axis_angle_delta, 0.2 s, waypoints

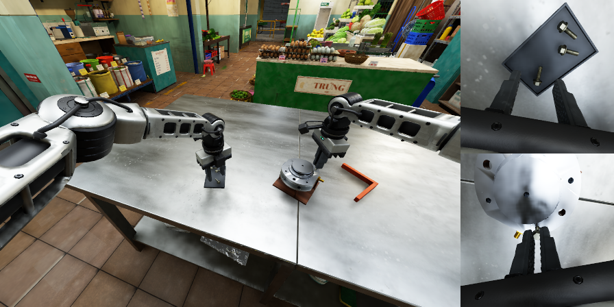R 539 -302 108, 0 -1 -100, 100 6 0, 9. L 546 54 44, 0 0 -100, 55 -83 0, 44. Base. Head 0 40. Camera 125 0 500, 77 0 -64, 0 -100 0

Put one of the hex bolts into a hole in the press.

right position: 0.0 0.0 -1.0; rotation: 0.43 0.38 0.82 0.5; gripper: 0.0
left position: 0.0 0.1 0.1
base: 0.0 0.0 0.0
head: 0.7 0.0
